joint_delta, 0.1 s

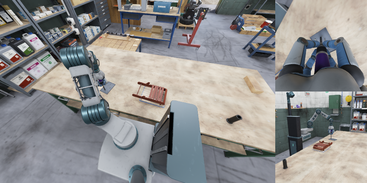R joints 16 42 30 103 -2 47 33, 440 -379 111, 2 0 -100, 1 -100 0, 20, tips 0 -19 156, 20 0 156, 0 20 155, -20 0 154. Torso joints 576. Base. Head -75 54. Camera -41 92 779, 15 -57 -81, -97 -26 0

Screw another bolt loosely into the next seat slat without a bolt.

R497499507488497503539485t501520489i459504469m504462473r537504473 B500500500
